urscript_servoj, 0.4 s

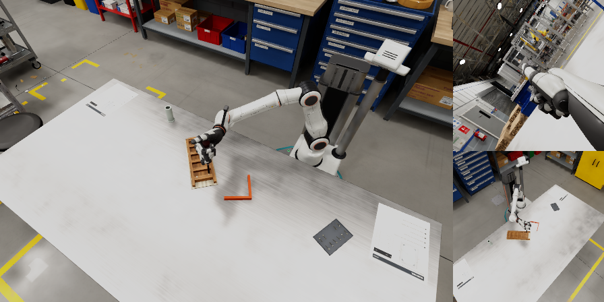R joints 52 16 97 82 83 -51, 647 -311 1020, 64 76 8, 76 -65 7, 0, tips 92 136 113, 31 57 93, 8 52 84, -17 52 75, -40 60 91. Torso joints 179. Base. Camera 1151 50 1847, -54 -32 -78, -51 86 0
servoj([0.9143, 0.2802, 1.6907, 1.4356, 1.4438, -0.8929])
rq_move(255)
set_thumb([0.092, 0.136, 0.113])
set_index([0.031, 0.057, 0.093])
set_middle([0.008, 0.052, 0.084])
set_ring([-0.017, 0.052, 0.075])
set_little([-0.040, 0.060, 0.091])
set_torso([0.179])
set_base([0.000, 0.000, 0.0000])

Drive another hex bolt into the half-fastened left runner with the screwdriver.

servoj([0.9142, 0.2843, 1.6917, 1.4309, 1.4425, -0.9014])
set_thumb([0.091, 0.136, 0.113])
set_index([0.032, 0.060, 0.089])
set_middle([0.007, 0.055, 0.080])
set_ring([-0.017, 0.053, 0.073])
set_little([-0.041, 0.061, 0.091])
